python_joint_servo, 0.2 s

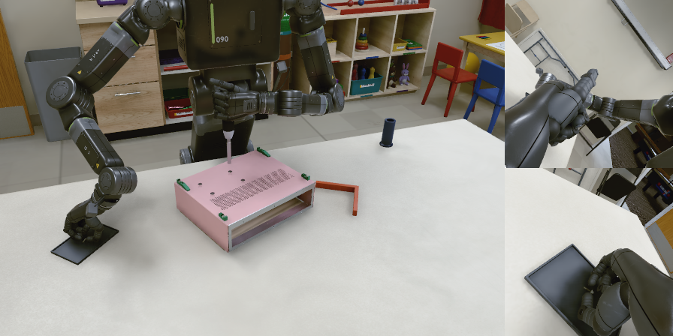R joints 12 52 -39 86 25 -98 146, 300 -499 -2, 4 -6 -100, -50 -87 3, 3, tips 18 34 106, 18 61 108, 6 43 74, -10 40 66, -21 39 59. L joints 9 18 -44 119 99 -50 22, 188 -116 331, -73 -68 5, -68 73 -7, 0, tips 65 -95 80, 22 -37 72, 5 -30 63, -11 -30 65, -29 -45 76. Torso joints 395. Base. Camera 1318 -379 792, -81 28 -52, 32 95 0
right.servo_j([0.205, 0.909, -0.688, 1.508, 0.443, -1.705, 2.545])
right.gripper.move(0.003)
right.move_thumb(0.018, 0.034, 0.106)
right.move_index(0.018, 0.061, 0.108)
right.move_middle(0.006, 0.043, 0.074)
right.move_ring(-0.010, 0.040, 0.066)
right.move_little(-0.021, 0.039, 0.059)
left.servo_j([0.155, 0.316, -0.761, 2.071, 1.727, -0.878, 0.384])
left.gripper.move(0.000)
left.move_thumb(0.065, -0.095, 0.080)
left.move_index(0.022, -0.037, 0.072)
left.move_middle(0.005, -0.030, 0.063)
left.move_ring(-0.011, -0.030, 0.065)
left.move_little(-0.029, -0.045, 0.076)
torso.move(0.395)
base.move(0.000, 0.000, 0.000)

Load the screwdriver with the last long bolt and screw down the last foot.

right.servo_j([0.206, 0.908, -0.689, 1.505, 0.442, -1.704, 2.545])
right.gripper.move(0.000)
right.move_thumb(0.018, 0.037, 0.106)
right.move_index(0.018, 0.056, 0.108)
left.servo_j([0.158, 0.318, -0.762, 2.074, 1.721, -0.877, 0.388])
left.move_thumb(0.064, -0.096, 0.080)
left.move_index(0.022, -0.039, 0.069)
left.move_middle(0.005, -0.034, 0.060)
left.move_ring(-0.011, -0.032, 0.061)
left.move_little(-0.029, -0.045, 0.075)
